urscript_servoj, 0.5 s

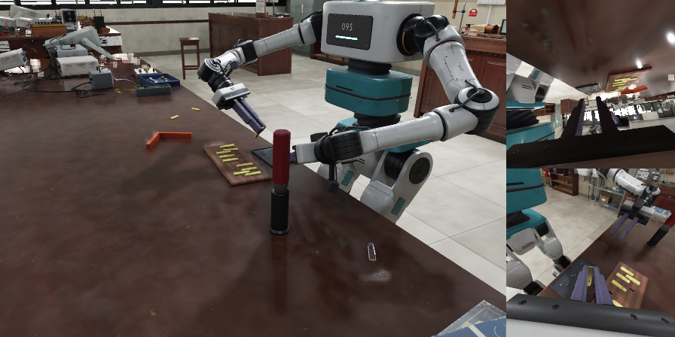R joints 66 38 -75 82 -57 75 -82, 434 -45 104, -34 71 -61, 90 43 0, 12. L joints 45 55 -58 80 -47 77 -95, 433 172 83, -17 -89 -43, 98 -19 0, 27. Torso joints 319. Base. Camera 1022 988 489, -44 -80 -40, -88 48 0
servoj([1.1507, 0.6582, -1.3072, 1.4282, -0.9941, 1.3145, -1.4270]) # right
rq_move(231) # right
servoj([0.7922, 0.9560, -1.0124, 1.3979, -0.8193, 1.3485, -1.6647]) # left
rq_move(201) # left
set_torso([0.319])
set_base([0.000, 0.000, 0.0000])

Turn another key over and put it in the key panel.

servoj([1.4028, 0.4544, -1.4908, 1.4326, -1.3500, 1.4929, -1.4147]) # right
rq_move(255) # right
servoj([1.0081, 0.9906, -1.0802, 1.2661, -1.1285, 1.6085, -1.7396]) # left
set_base([0.000, 0.000, -0.0002])
